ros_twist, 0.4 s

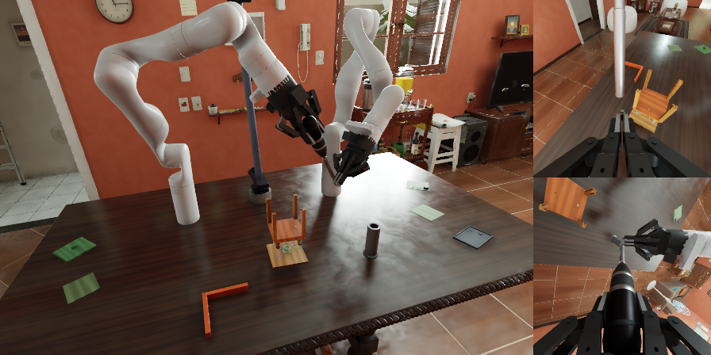R 499 33 455, 14 57 -81, -36 79 50, 36. L 443 151 278, 33 -71 -62, -91 -42 0, 2. Camera 1140 -254 665, -87 22 -43, 27 96 -5

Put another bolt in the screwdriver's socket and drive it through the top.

right_twist: {linear: {x: 0.000, y: 0.000, z: 0.000}, angular: {x: 0.00, y: 0.00, z: 0.00}}
right_gripper: {position: 0.000}
left_twist: {linear: {x: 0.010, y: -0.011, z: 0.018}, angular: {x: -0.03, y: 0.00, z: 0.00}}
left_gripper: {position: 0.000}
